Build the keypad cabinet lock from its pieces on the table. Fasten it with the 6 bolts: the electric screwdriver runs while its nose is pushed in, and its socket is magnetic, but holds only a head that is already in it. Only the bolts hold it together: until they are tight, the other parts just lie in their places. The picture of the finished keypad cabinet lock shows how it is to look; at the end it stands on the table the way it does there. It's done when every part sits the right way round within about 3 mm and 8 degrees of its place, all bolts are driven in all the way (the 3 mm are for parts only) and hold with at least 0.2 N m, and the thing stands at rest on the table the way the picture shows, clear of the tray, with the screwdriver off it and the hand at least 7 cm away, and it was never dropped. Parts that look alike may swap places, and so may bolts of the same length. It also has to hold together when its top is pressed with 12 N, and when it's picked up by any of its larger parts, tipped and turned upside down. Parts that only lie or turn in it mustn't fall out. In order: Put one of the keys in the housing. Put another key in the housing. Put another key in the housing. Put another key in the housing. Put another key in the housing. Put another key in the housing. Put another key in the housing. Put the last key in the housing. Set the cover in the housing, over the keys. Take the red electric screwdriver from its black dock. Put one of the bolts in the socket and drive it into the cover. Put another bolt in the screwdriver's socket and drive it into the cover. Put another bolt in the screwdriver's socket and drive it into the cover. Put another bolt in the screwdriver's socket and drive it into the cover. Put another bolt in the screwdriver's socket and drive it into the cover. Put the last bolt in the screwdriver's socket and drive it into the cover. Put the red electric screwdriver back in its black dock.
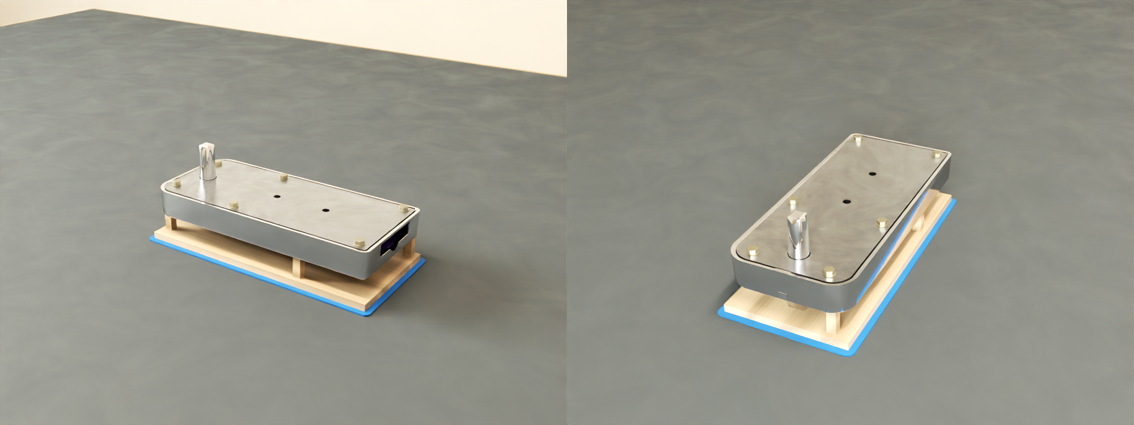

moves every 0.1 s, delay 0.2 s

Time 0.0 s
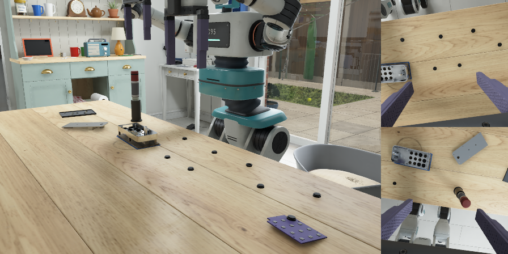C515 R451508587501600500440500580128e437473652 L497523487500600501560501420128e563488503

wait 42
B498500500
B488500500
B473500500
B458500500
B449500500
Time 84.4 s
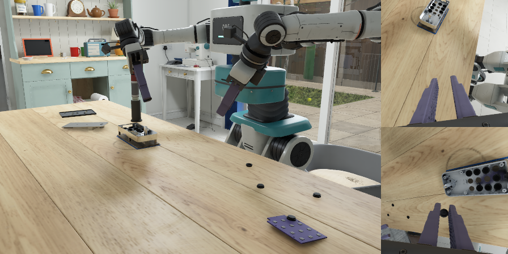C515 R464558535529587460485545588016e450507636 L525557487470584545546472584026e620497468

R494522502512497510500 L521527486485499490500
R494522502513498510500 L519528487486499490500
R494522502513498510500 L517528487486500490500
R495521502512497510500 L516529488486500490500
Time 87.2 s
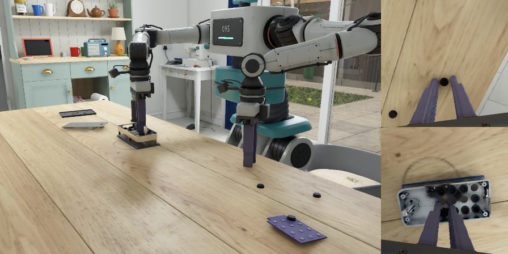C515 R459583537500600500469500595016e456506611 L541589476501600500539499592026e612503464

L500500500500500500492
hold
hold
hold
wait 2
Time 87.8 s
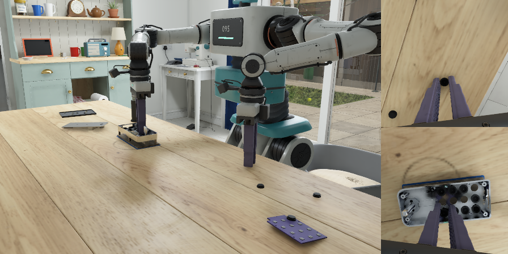C515 R459583537500600500469500595016e456506611 L541589476501600500539500592018e612503464

hold
hold
hold
hold
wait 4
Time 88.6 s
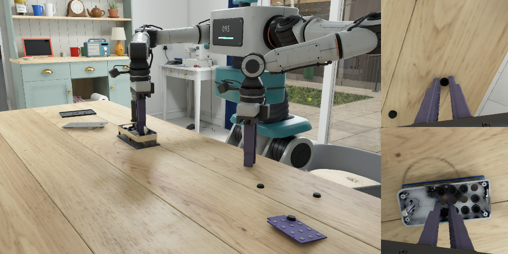C515 R459583537500600500469500595016e456506611 L541589476501600500539500592018e612503464

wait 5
R500502500500500500515 L499501499500500500495
R500502500500500500506
L500500500
hold
hold
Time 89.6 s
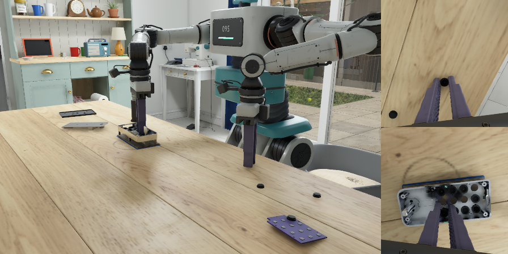C515 R459583537500600499469501595016e456506612 L541589476501600500539500592017e612503464

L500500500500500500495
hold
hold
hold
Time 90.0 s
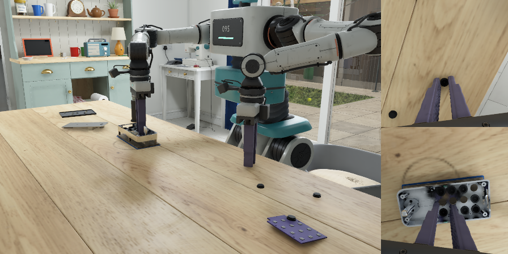C515 R459583537500600500469500595022e456506612 L541589476501600500539500592017e612503464

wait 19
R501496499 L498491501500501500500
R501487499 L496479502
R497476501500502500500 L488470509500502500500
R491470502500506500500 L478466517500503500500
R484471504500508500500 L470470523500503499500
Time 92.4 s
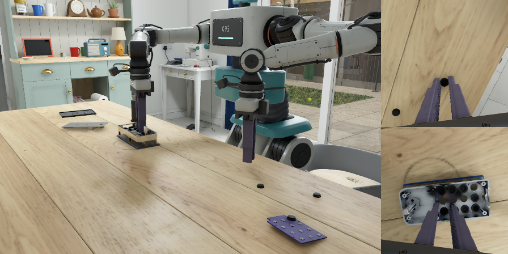C515 R459579537500600500469500595022e456503612 L540582477501600500540500592017e611503464

R477474507500509500500 L466476526500503499500
R472478511500509499500 L463480528500503500500
R470481514501509500500 L461483529
R471483518501510500500 L461487530501503500500e441512500
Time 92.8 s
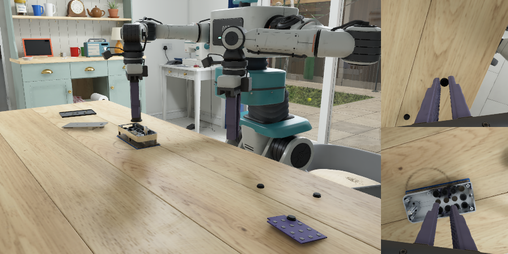C515 R450567540500600499481501598022e454497615 L526570487501600500545500589017e591512459

R473485522500510500500 L460490530500504500500e443504504
R475487526500509500500 L460491531500503501500e446493507
R478489530500509500500 L460492531500503501500e449486509
R483493533500510500500 L460494530500503501500e452487513
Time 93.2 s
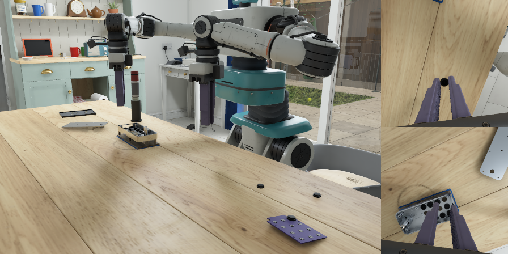C515 R438559548500600500496500600022e452494623 L508564501501600500549499587017e565513460

R486493534500510500500 L460495531500503501500e454486516
R489494536500509500500 L461498530500503501500
R491495537501509500500 L460500529501503501500
R494495537501509500500 L459501530501503501500
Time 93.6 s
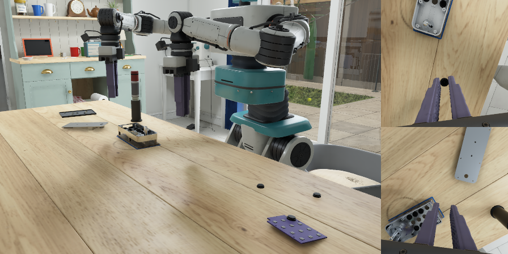C515 R430556563500600499511501599022e450493637 L490562514501600499553500585017e543508468

R497497538501509500500 L460504530500503501500
R497497538500510500500 L459506531500503501500
R498497538500510500500 L460508531500503502500
R499498538500509499500e507497533 L461513530500503502500
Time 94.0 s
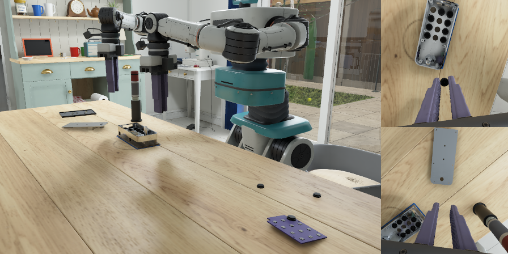C515 R428554580500600500525500597022e450493653 L472563527502600500557499582017e526508481

R499498536501509499500 L462518529500503501500
R498498532501508500500 L468523524500503501500
R496499527500506500500 L476527517
R496499520500505499500 L486526509500502502500
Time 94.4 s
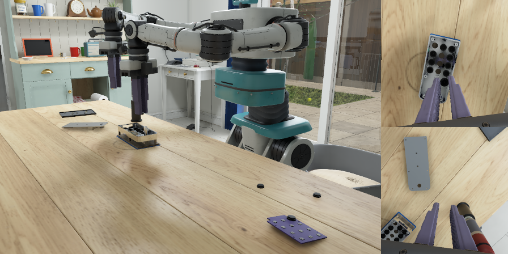C515 R427553596500600500539500592022e454493667 L455569540502600500560499580017e514510498

R496500514501504499500 L494522503
R497500508 L498514500
hold
hold
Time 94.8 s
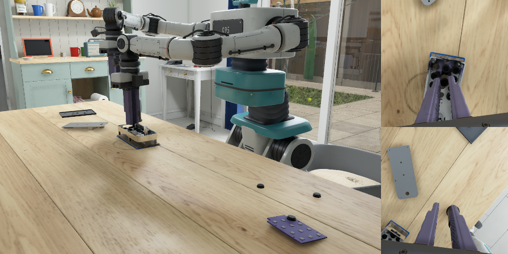C515 R425553604500600500545500589022e455493672 L450579544500600499562500578017e512514502

hold
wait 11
L500501500
L500504500
L500508500
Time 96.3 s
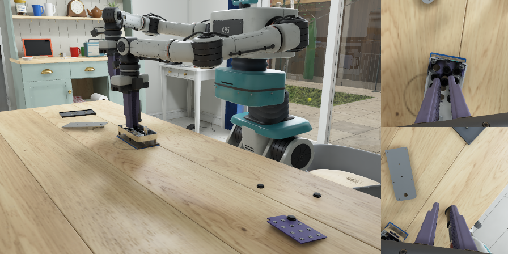C515 R425553604500600500545500589022e455493672 L450580544500600500562500579017e512514502

L500508501
L500507501
L500504500
hold
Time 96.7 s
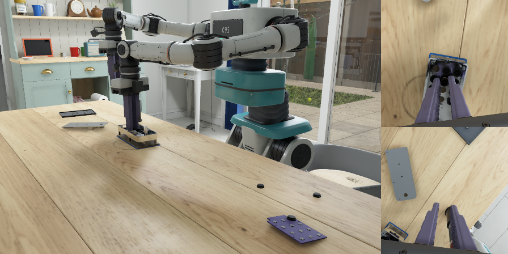C515 R425553604500600500545500589022e455493672 L450583544500600500562500579017e512516502

hold
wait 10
L500500499499500499515
L501500499499500499505
hold
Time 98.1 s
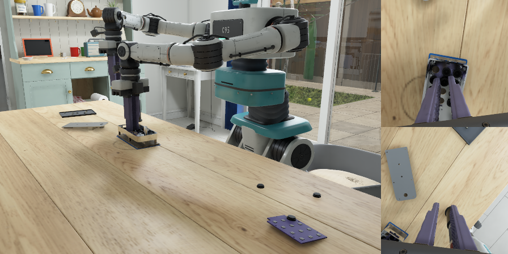C515 R425553604500600500545500589022e455493672 L450583544500600500562500579017e512516502

L500500500
hold
hold
hold
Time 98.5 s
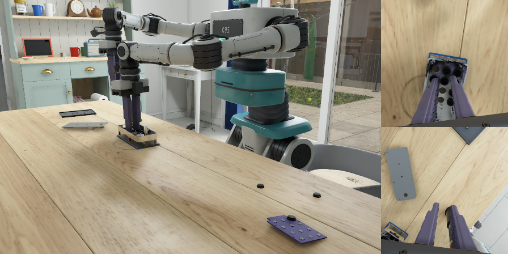C515 R425553604500600500545500589022e455493672 L450583544501600499562500579022e512515502

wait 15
L500497500
L501486500
L503474497500501500504
L510467488500502501500
L518466479501502501500
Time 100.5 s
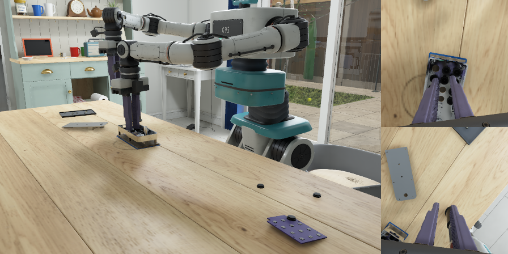C515 R425553604500600500545500589022e455493672 L450579544501600499562501578022e512513501

L526471472502502501500
L531478467502502500500
L534485464501503500500
L534489462501503500500
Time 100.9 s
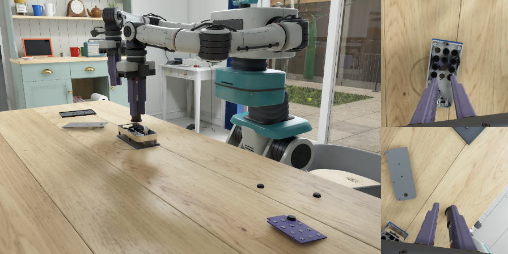C515 R425553604500600500545500589022e455493672 L459565534498600500565501576026e521508486

L534492462502503500500
L534495462502502500500
L535498462501502500500
L534499462501503500500
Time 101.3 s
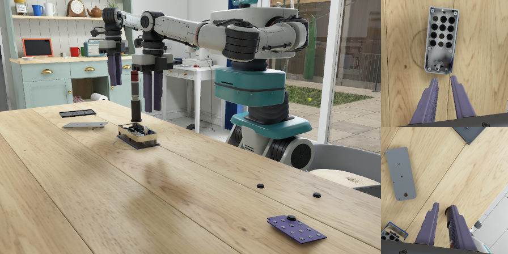C515 R425553604500600500545500589022e455493672 L474560517496600503568501574026e539508470

L534500462502503500500
L534501462502503500500
L534503462501503500500
L533503462501502501500
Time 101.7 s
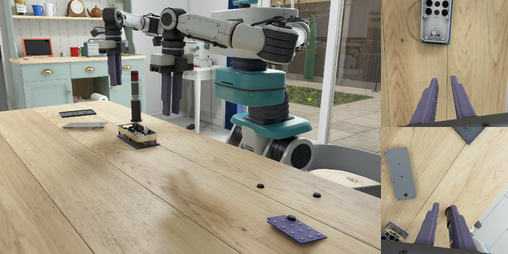C515 R425553604500600500545500589022e455493672 L490560501495600505571500571026e561508461

L534504462501502501500
L534505462501502500500
L534507463501503500500
L534508463501503501500
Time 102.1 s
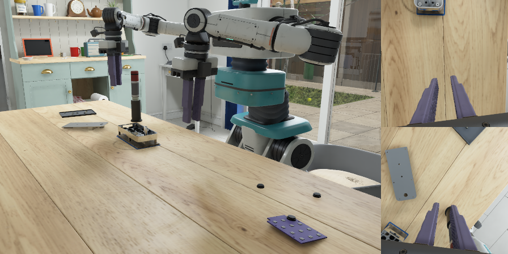C515 R425553604500600500545500589022e455493672 L505561484493599507573500568026e583508458

L534509463501502501500
L533510463502502501500
L532512463502503501500
L532516463
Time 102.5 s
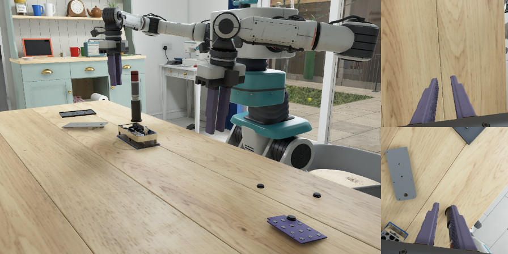C515 R425553604500600500545500589022e455493672 L520565468491599510576500565026e603505461

L531520464501502501500
L529522467501503501500
L525525473
L519527479500502501500
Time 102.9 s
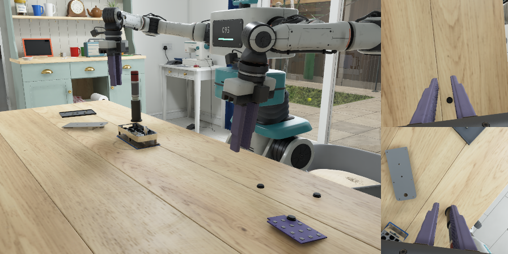C515 R425553604500600500545500589022e455493672 L534573451490599513578500562026e614502465

L510525489
L504519496500501500500
L501510499
hold
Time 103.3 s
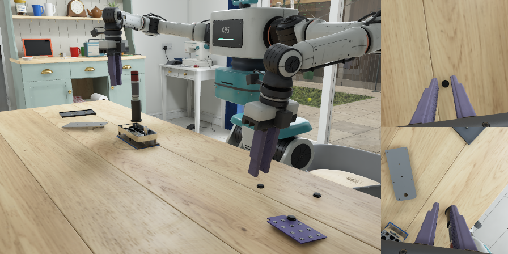C515 R425553604500600500545500589022e455493672 L541584444489598514580500560026e615502465

hold
hold
hold
hold
hold
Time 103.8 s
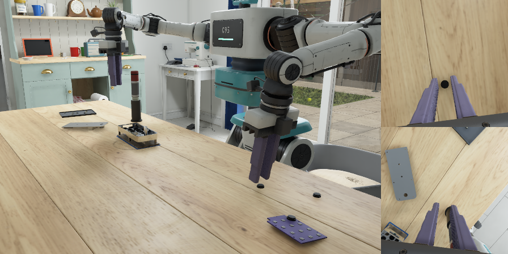C515 R425553604500600500545500589022e455493672 L541585444489598514580500560026e615502465

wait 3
L500503500
L500507500
L500510500
L499509500
L499506500
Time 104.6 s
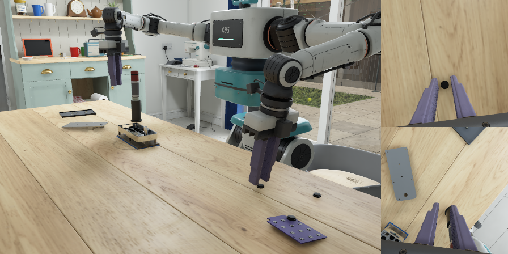C515 R425553604500600500545500589022e455493672 L542588444489598514580500560026e614502465

hold
hold
L500501500500500500493
hold
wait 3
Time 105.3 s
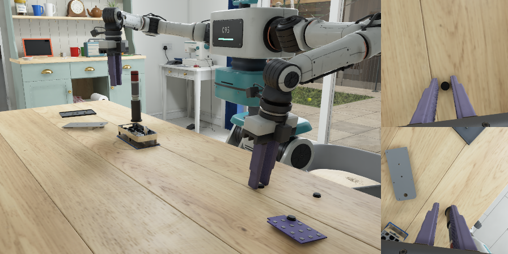C515 R425553604500600500545500589022e455493672 L541589444489598514580500560026e614503465

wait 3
L500501500500500500494
hold
hold
L500501500500500500504
L500501500500500500504
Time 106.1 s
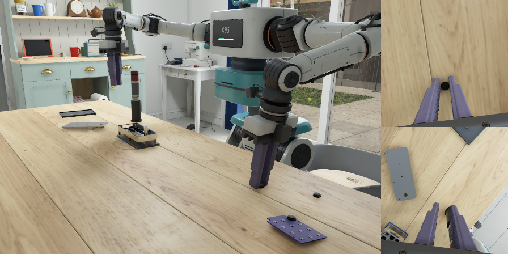C515 R425553604500600500545500589022e455493672 L541589444489598514580500560017e614503465

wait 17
R500500499500500500505
R503497492497500498500 L499492501502499500500
R508493483492501496500 L498480503506498500500
R511490476489501494500 L494469507510496500500
R513488472487501493500 L489463512514494500500
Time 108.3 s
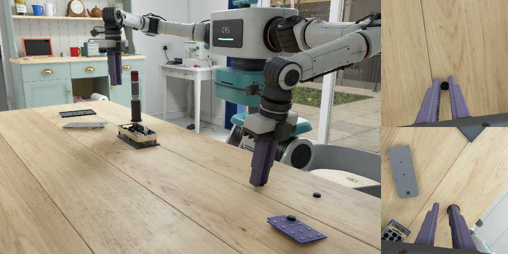C515 R426551600503600495546503589027e455493672 L541585445489598518579498561017e614502465

R513487469486501492500 L483462515516493500500
R513487470486501492500 L479463519517493501500
R513487470486500493500 L477466521517493501500
R513487469486501493503 L475468522517493500500
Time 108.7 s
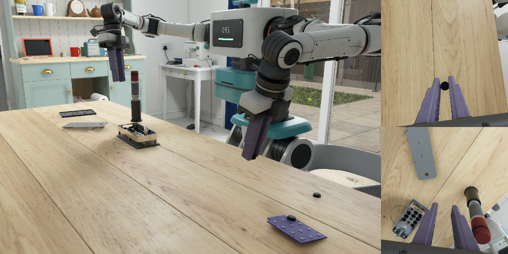C515 R432546588515596475548515586027e455495671 L534569451485591539573484567017e609504463

R513486469486501492500 L473469523517493500500e480502494
R513485469486501492500 L472470523516493501500
R513486470486501492494 L471472524516493501500
R514487470486501492500 L470473524517494501500
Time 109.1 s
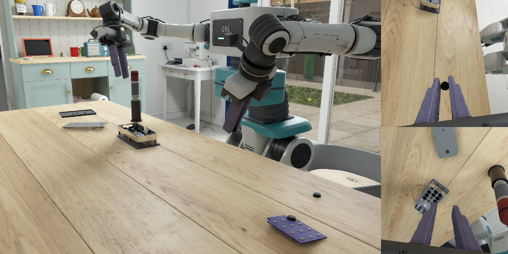C515 R438539574525586455552527581030e454497670 L522554461479579558566467568017e600505460

R513486469486501492500 L469473525517493501500
R514486470486501492504 L470474526516493500500
R513485471486501492500 L470475525516493501500e488501498
R512485470486501493500e498509495 L469475525517493501500
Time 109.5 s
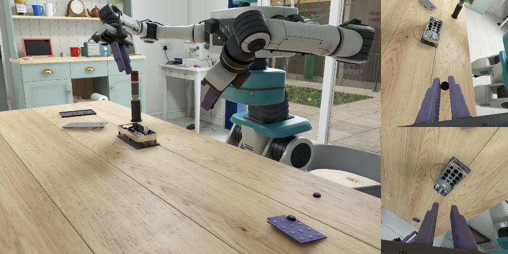C515 R445533560534571439557537574024e453502668 L509542472472562574559451564017e593508459

R513485470486501493500 L469475525517492501500e490503499
R513485470486501492500 L469475525517492501500
R513486471486501492500 L468477526517493501500
R513488471486501492500 L468480527517493501500
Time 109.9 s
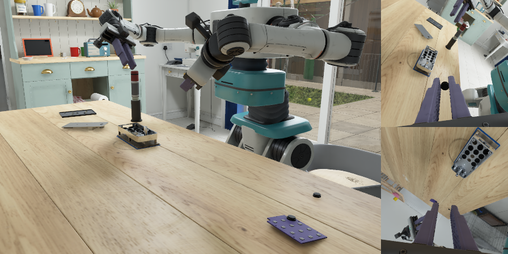C515 R450526547540552425562544564024e452505665 L495531483463541583553436555017e588509458

R513487471486501492500 L468479527516493501500
R514487471486501492500 L470479527516493501500
R513488471486501493500 L470481528517492500500
R512488471486501493500 L470482528517492500500e494507500
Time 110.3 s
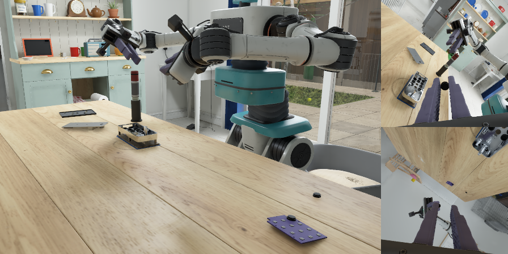C515 R456520534544530416569548554024e452514660 L480522495454519587549424543017e583513458

R513489472486501492500 L472485529516493501500
R513491473487501492500 L474487529515493501500
R511493477489501494500 L480491525512494501500
R508497482493501496500 L487496519507496501500
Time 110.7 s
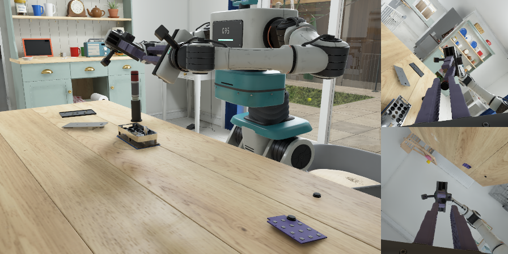C515 R462516522546507411575550543024e453526652 L467515508445497583545415527017e580517459

R504499490 L493499512504498500500
R502499497
R501500500499500500500
hold
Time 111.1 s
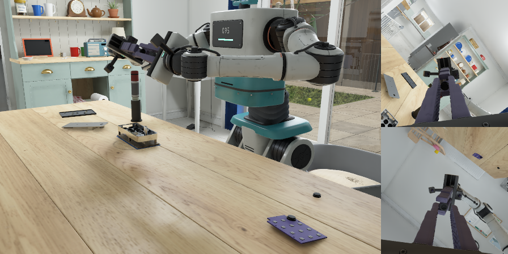C515 R464515517545500411578549539024e454530648 L464514513442491581544413522017e578520459

L500500500
hold
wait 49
R500500498
R501500495e499495497
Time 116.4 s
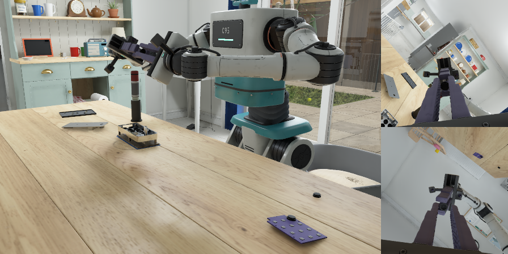C515 R464515517545499411578550539024e454530648 L464514513442491581545413523017e578520459

R503500493
R503500494
R501501495
R500500498
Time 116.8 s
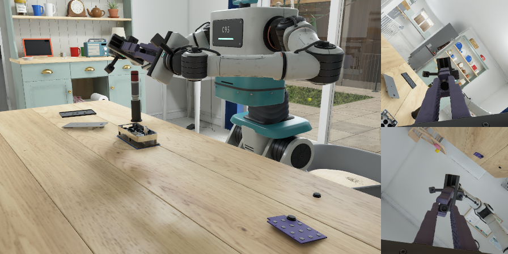C515 R465515514545499411578550539024e454529646 L464514513442491581545413522017e578519459

hold
hold
R500500500500500500489
hold
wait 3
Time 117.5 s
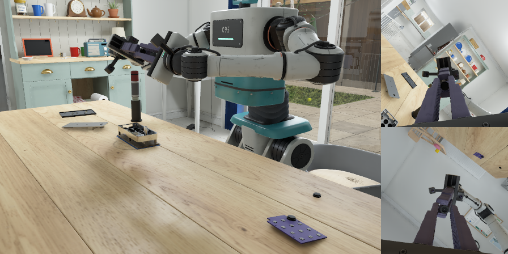C515 R465515514545499411578550539024e454529645 L464514513442491581544413523017e578519459

R501500500501500500494
hold
hold
hold
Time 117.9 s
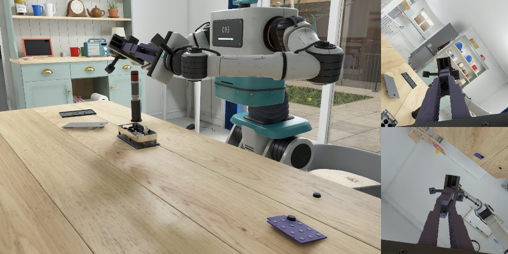C515 R465515514544500410578549539017e454529646 L464514513442491581545413522017e578519459

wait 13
L500500500500500500514
L500500500500500500510
hold
hold
hold
hold
R497501504501499501500 L503501496498500500500
R493502513504499503500 L511503487496501500500
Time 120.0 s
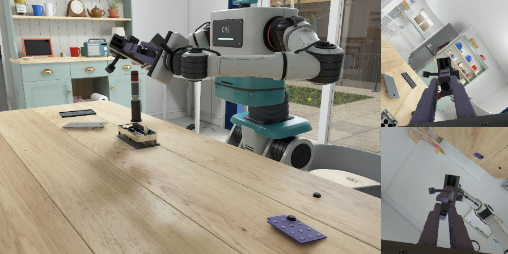C515 R466515514545500411578549539017e454529645 L464514513442491581545413522027e578519459

R490504521507498506500 L521507477492503499500
R489508525510497508500 L530511471488504498500
R488511526512496509500 L536515467485505497500
R488513527513496510500 L539517467484505497500
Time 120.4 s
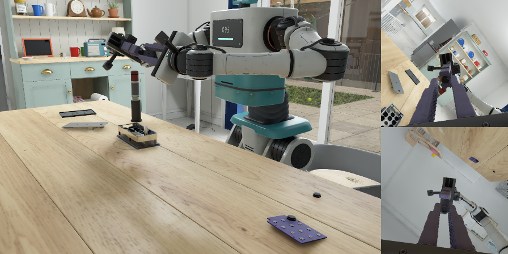C515 R462516520547510412573551544017e452523651 L471516506444499583545415529027e584515459

R488514527513497511500 L540519468484505497500
R487514527512497510500 L541519469483506497500
R488516526513496510500 L541519469483506497500
R488518525513496510500 L541520469483506497500
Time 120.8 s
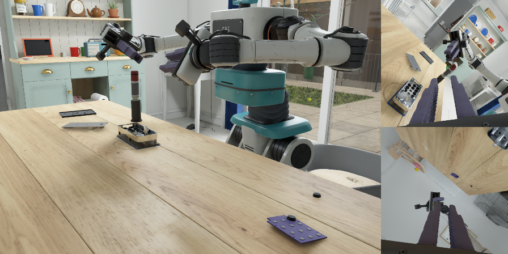C515 R457522532547533418563552558017e451513657 L488523492450522584543423546027e594510459

R488520525513496510500 L542521469484506498500
R488521524513496510500 L542522470484506497500
R490523521513496510500 L542523470483506497500
R492527519513497511500 L541523469483506497500
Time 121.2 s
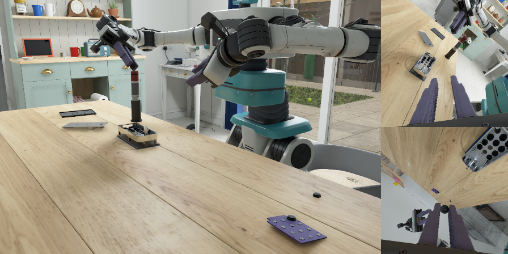C515 R451530544545555430551549571017e451507658 L507532478458544579545434561027e602506461

R493530514513497511500e499489496 L541523470483506497500
R495531509513496510500 L541524470483506497500e517493506
R498531503512496510500 L541525470484505497500
R501531497512497510500 L540525470484505497500
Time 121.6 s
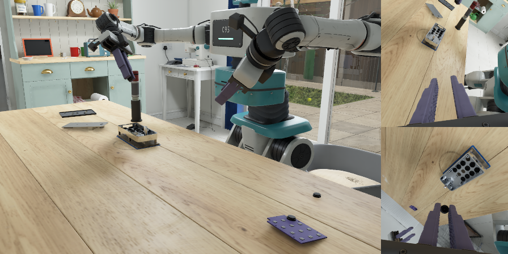C515 R448542551538574444540541582017e450504656 L525542465466565568548450572027e610502463

R503528493513497510500 L540524471483505497500
R505527491513497511500e498489470 L540526471483505496500e518495509
R505525488512496511500 L539528471483505496500
R505524487512496510500 L538529471484505497500
